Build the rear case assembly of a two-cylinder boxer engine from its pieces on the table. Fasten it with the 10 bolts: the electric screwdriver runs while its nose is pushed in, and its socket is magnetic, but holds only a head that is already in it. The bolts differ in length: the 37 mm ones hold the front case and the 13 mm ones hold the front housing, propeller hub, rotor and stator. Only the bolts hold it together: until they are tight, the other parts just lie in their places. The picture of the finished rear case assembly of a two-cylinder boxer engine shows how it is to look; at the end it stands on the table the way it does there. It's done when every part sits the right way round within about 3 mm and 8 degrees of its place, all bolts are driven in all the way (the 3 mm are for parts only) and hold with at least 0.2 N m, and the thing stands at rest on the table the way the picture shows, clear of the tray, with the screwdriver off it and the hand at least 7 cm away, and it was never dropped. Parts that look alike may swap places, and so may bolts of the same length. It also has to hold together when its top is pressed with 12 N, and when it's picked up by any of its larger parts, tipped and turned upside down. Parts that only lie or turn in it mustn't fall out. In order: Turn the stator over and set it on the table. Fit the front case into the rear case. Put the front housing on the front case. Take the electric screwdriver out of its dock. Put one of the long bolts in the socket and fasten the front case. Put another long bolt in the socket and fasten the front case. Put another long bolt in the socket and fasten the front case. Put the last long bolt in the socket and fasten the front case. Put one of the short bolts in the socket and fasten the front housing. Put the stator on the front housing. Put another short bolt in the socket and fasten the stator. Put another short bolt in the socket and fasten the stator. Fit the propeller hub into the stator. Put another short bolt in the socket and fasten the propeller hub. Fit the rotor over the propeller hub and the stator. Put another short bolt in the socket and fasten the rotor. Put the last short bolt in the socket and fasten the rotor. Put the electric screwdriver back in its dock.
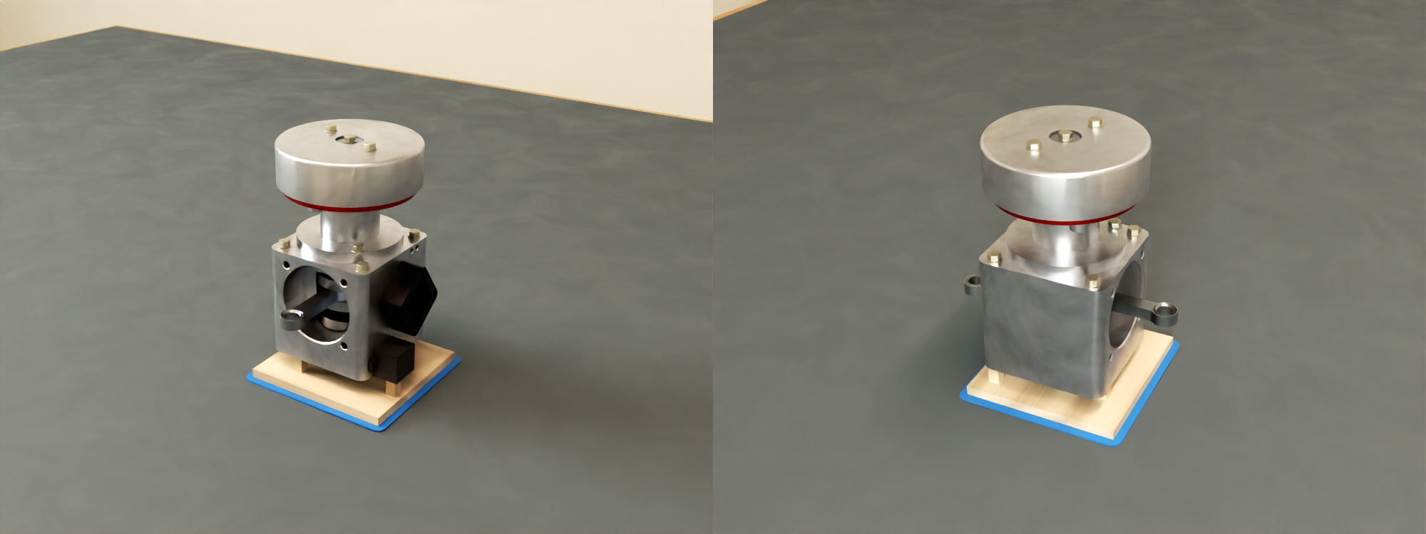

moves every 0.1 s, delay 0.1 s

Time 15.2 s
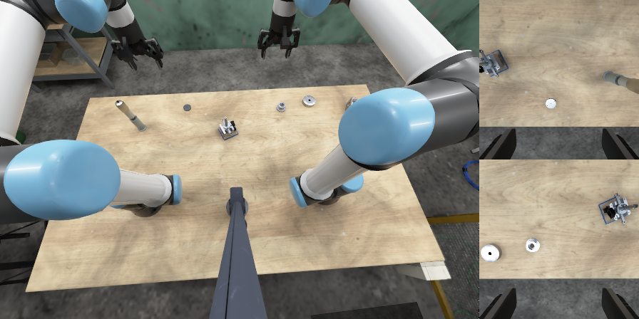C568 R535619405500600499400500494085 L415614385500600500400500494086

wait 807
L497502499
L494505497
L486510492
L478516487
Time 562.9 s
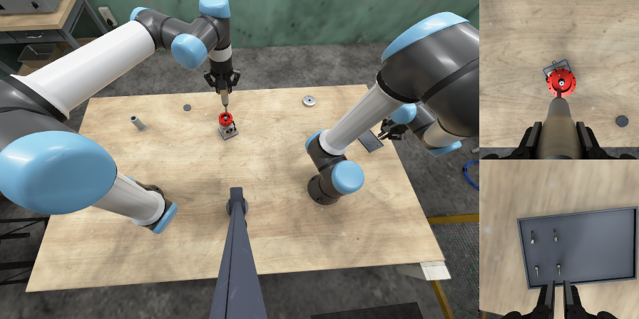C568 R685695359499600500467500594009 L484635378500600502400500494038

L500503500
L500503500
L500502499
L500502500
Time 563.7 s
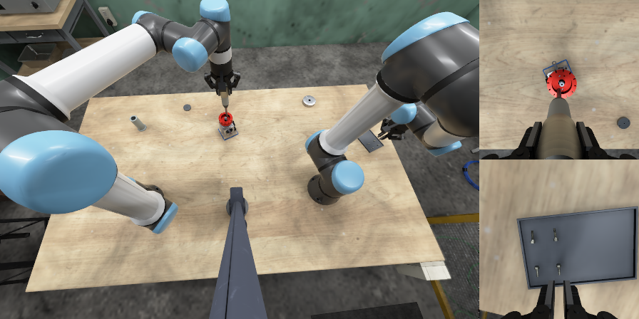C568 R685695359499600500467500594009 L484637378500600501400500494038

hold
hold
hold
hold
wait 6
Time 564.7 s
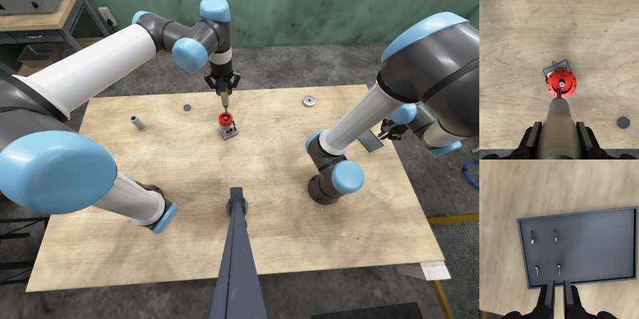C568 R685695359499600500467500594009 L484637378500600502400500494038

hold
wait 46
R500502500500499500500 L500500500
R499507500500496500500 L500501500
R499511500500494500500 L500503500
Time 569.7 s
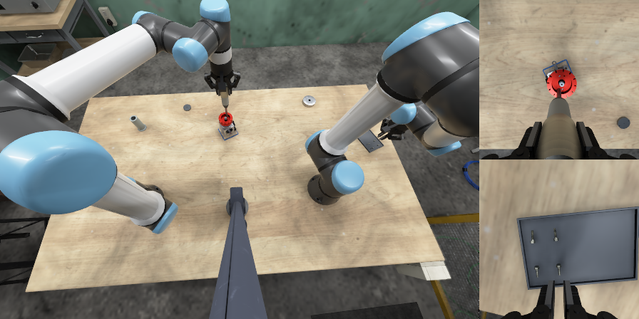C568 R685696359499600500466500594009 L484637378500600502400500494038

R500513501500495500500 L500504500
R500511501500496500500 L500505500
R500509500 L500506500
R500506500
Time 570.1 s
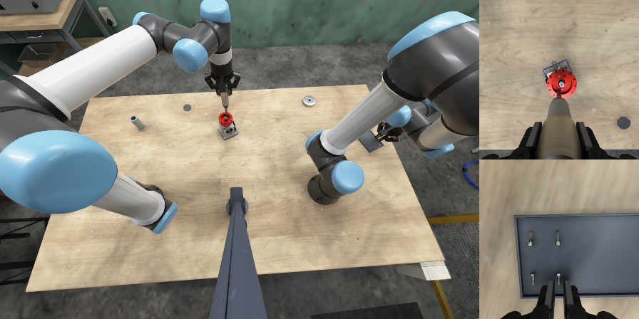C568 R684701359499600500459500591009 L484638378500600501400500494038

R500503500 L500505500
R500502500
hold
hold
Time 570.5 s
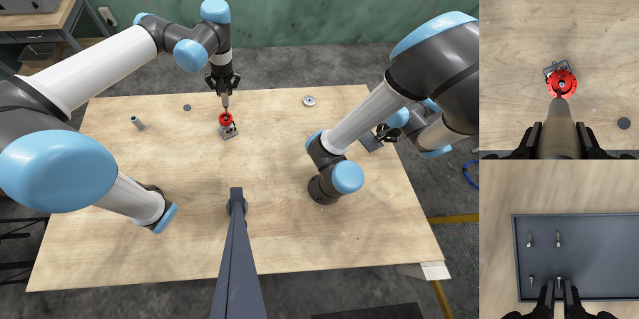C568 R684703359499600500459500591009 L484638378500600501400500494038

hold
L499505500
R500497500500500500497
hold
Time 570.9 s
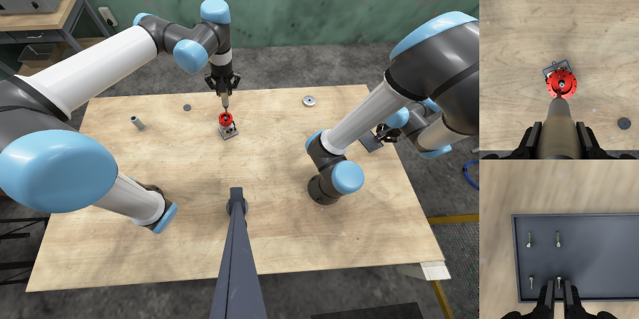C568 R684703359499600500459500591009 L484638378500600501400500494038

R500502500500500500505
hold
hold
R500501500
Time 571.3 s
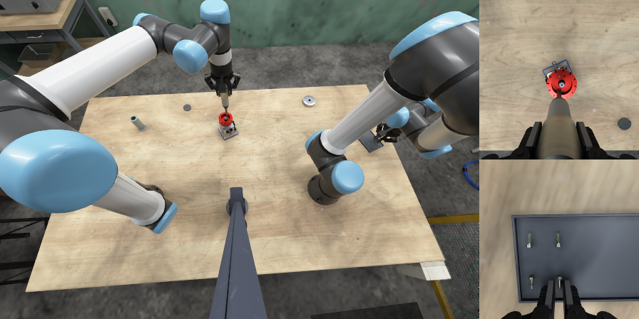C568 R684703359499600500459500591008 L484638378500600501400500494038

hold
hold
hold
hold
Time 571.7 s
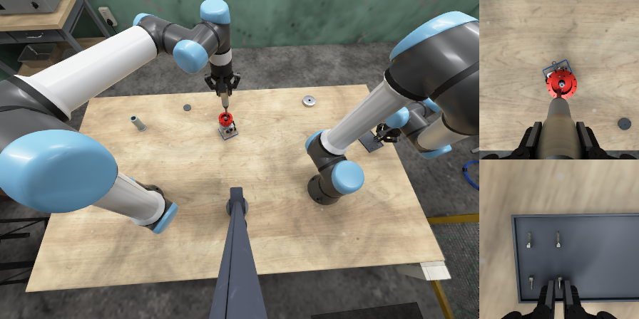C568 R684703359499600500459500591008 L484639378500600501400500494038

L500504500
R500500500500500500495
hold
R500500500500500500494
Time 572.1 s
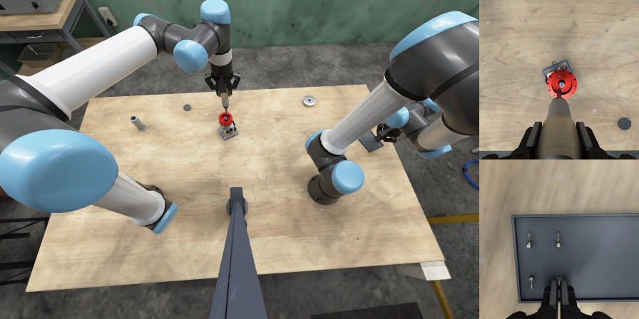C568 R684703359499600500459500591002 L484639378500600501400500494038

hold
hold
hold
hold
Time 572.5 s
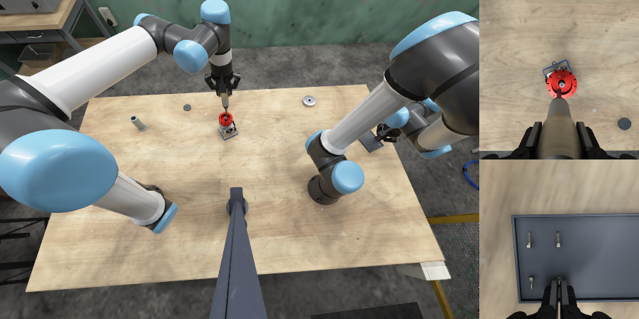C568 R684703359499600500459500591002 L484639378500600501400500494038

hold
hold
hold
hold
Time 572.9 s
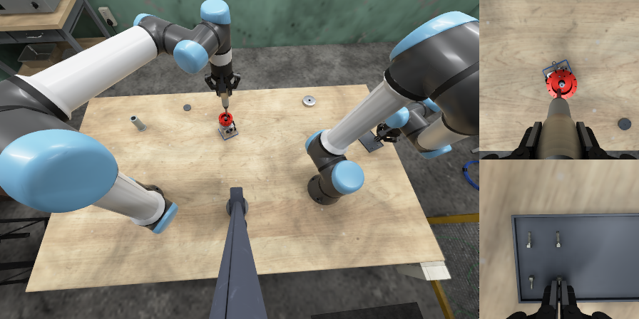C568 R684703359499600500459500591002 L484639378500600501400500494038

hold
hold
hold
hold
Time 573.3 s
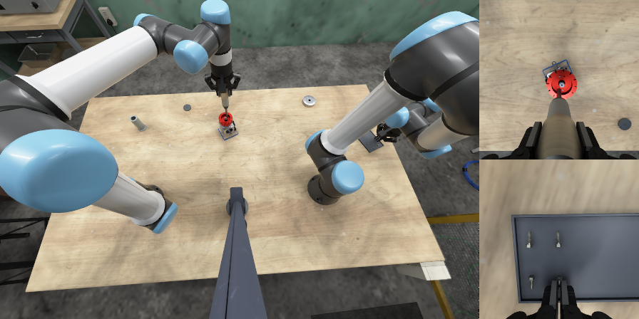C568 R684703359499600500459500591002 L484639378500600501400500494038

hold
hold
hold
hold
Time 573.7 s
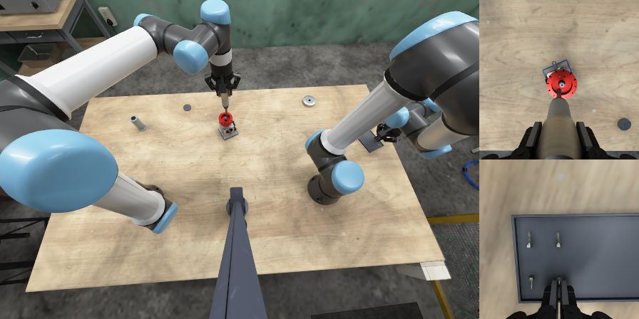C568 R684703359499600500459500591002 L484639378500600501400500494038

hold
hold
R500497500
R498493500 L500504500
R492488502499500501500
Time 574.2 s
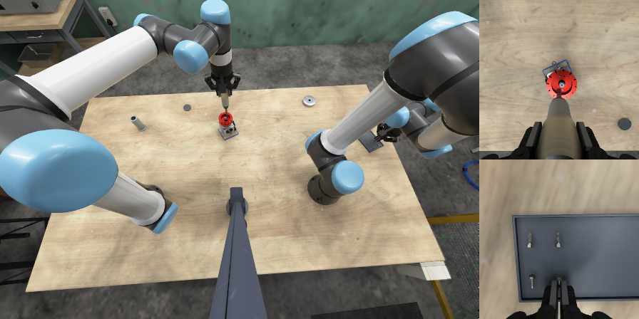C568 R684702359499600500459500591002 L484639378500600501400500494038

R485486504498500504500
R473486506497499507500
R463488509496499509500
R457489510495499509500
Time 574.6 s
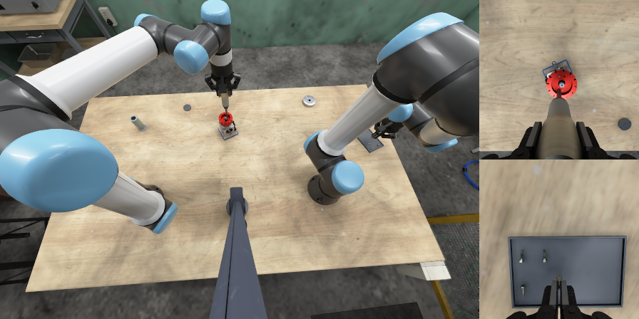C568 R675696361493600497458500591002 L484639378500600501400500494038

R455490510494499510500 L500504500
R454490510494500511500
R453490511494500512500
R454490510495499512500
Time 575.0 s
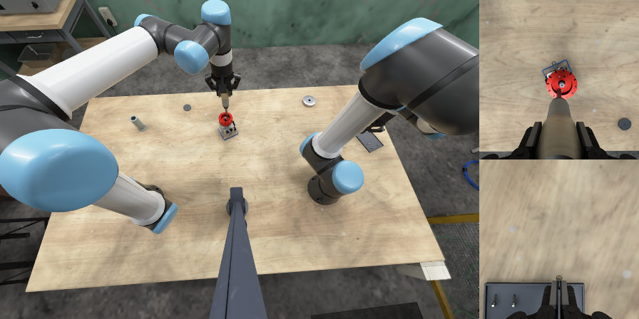C568 R655691365479597488457502590002 L484639378499600501400500494038

R454491509495499512500 L500504500
R454491510495499512500
R454490511494499511500
R454490511494500511500 L499504499
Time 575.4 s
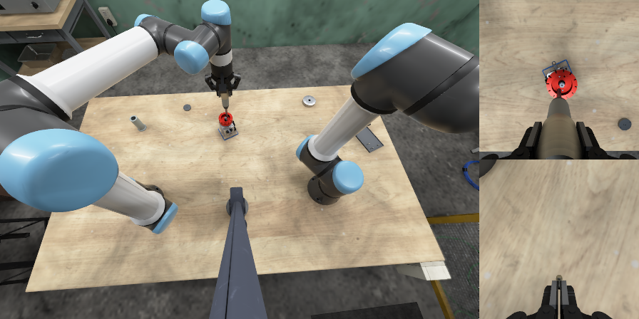C568 R635687370464591480455502589002 L484639378499600501400500494038

R454490510495500512500
R453490509495499512500
R453489510495499511500 L500504500
R454490511495500511500
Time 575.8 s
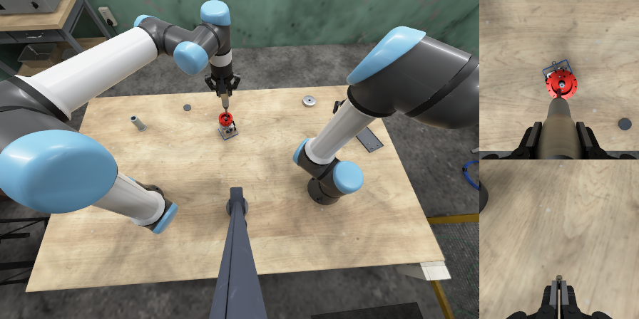C568 R614682374451583472454503589002 L484639378500600501400500494038

R455490511495500512500
R454491511494500512500
R454490511494500512500
R454490511494500512500
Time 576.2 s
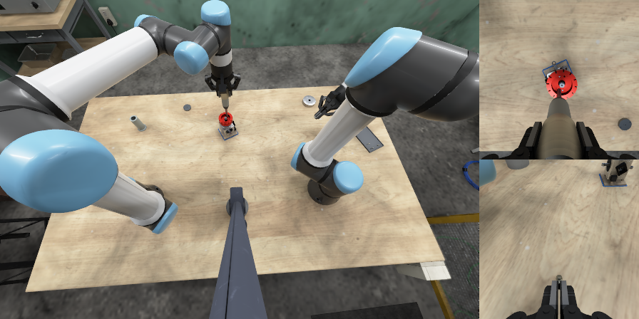C568 R594678379439571465453503588002 L484639378500600501400500494038

R454490511495500511500
R454491511495500511500
R454490511495500512500
R454490510494500512500
